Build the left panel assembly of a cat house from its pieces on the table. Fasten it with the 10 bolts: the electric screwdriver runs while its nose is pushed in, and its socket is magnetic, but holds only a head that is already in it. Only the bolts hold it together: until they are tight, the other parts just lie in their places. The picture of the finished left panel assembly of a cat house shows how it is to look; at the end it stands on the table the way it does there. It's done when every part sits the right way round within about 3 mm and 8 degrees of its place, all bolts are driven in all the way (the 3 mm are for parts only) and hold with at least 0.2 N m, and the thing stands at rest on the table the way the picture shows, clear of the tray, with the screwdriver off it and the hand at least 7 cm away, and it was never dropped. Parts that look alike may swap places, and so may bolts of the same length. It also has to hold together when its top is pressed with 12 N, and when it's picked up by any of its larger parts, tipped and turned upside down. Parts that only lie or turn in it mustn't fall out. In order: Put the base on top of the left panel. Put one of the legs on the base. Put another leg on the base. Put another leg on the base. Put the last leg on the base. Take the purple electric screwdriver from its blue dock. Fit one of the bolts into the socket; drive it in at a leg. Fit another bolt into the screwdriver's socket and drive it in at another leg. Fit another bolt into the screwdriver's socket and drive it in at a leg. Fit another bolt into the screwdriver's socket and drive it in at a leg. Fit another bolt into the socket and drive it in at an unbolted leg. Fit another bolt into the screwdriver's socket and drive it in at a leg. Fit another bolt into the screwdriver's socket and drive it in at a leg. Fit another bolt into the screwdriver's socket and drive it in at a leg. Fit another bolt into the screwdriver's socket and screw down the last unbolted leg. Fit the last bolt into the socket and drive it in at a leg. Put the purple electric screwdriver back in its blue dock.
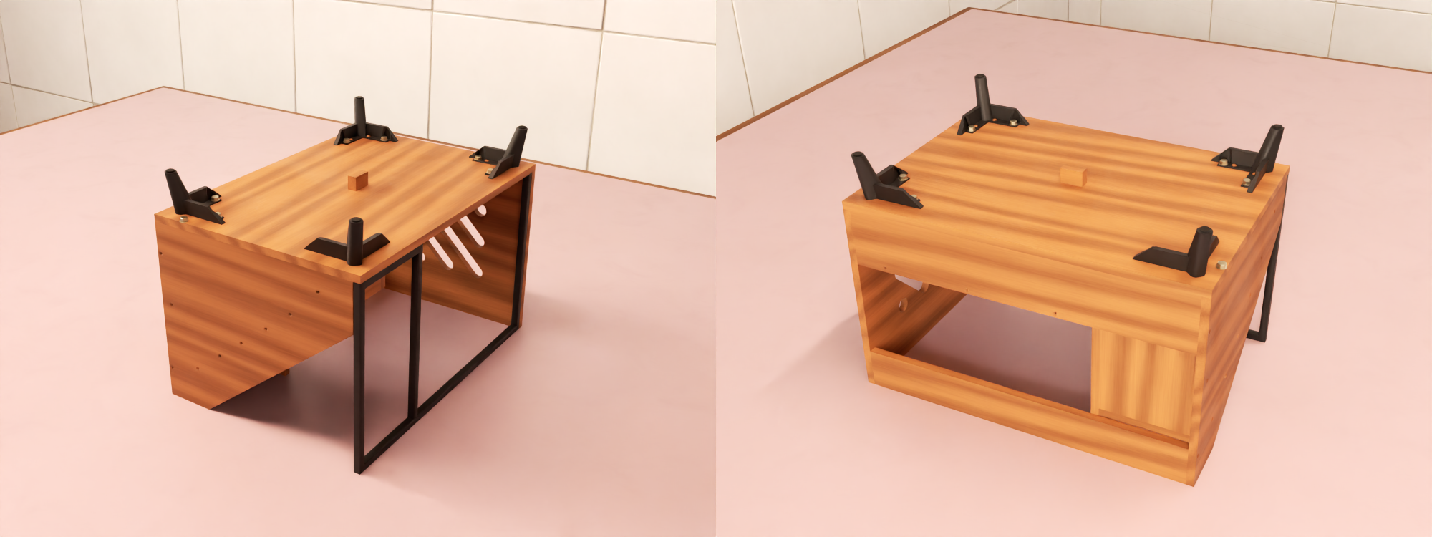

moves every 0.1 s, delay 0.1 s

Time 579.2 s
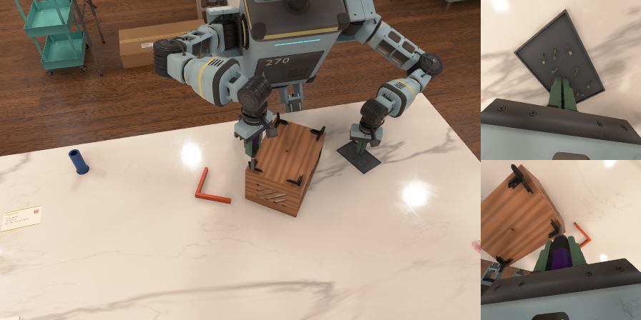C550 R507704433500600499430499428029e446654480 L615770489500600500402500521002e673707539

L499491499500498501500
L498489499501495502500
L496487500501488504500
L494486501502480506500
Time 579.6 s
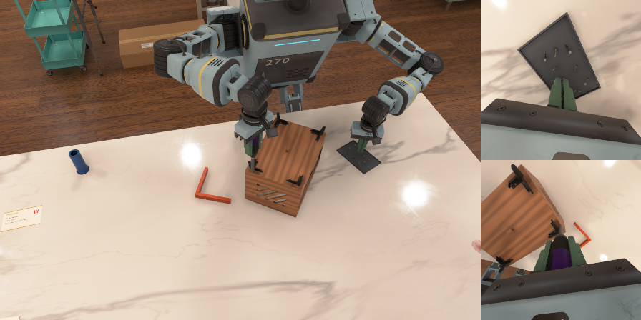C550 R507704433500600499430499428029e446654480 L614765488497600501401497512002e674706539

L490487502504472508500
L487488501505465510500e503499505
L486489502507461511500
L485490502508460512500
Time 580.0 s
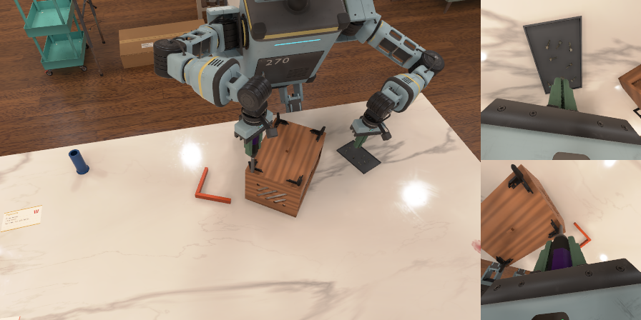C550 R507704433500600499430499428029e446654480 L609760489482598503408485463003e675706541

L486490502510460511500
L488489502513460511500
L487488502515461512500
L486489502516462511500
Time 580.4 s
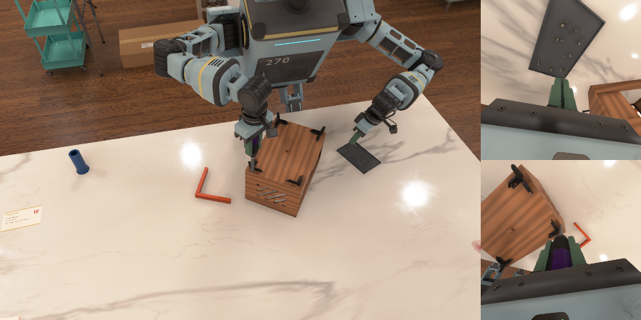C550 R507704433500600499430499428029e446654480 L604756490466594504443482420003e676707544

L486488501518463511500e502500505
L487488500520463511500
L488488501522464510500
L487489503523465510500
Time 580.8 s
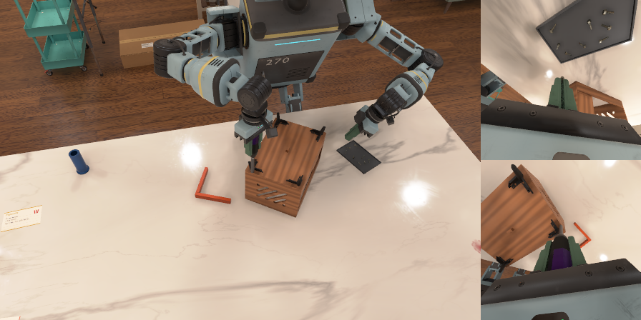C550 R507704433500600499430499428029e446654480 L598750491447585505502507400003e677708547

L486488502525466511500
L486488501526468511500
L486487501528469510500
L486487502530470510500e502499503
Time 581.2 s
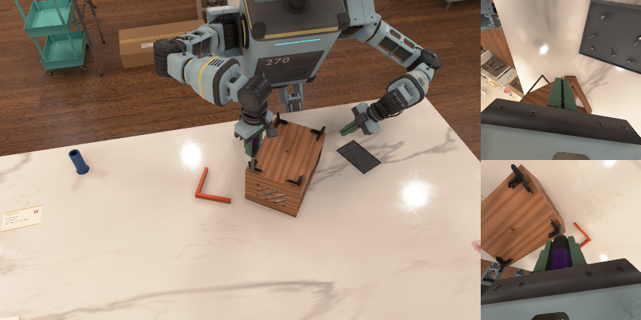C550 R507704433500600499430499428029e446654480 L593745491434575506540542418003e677709549

L487487502531472510500
L488487502532473510500
L488488502533474510500
L487488501534476510500
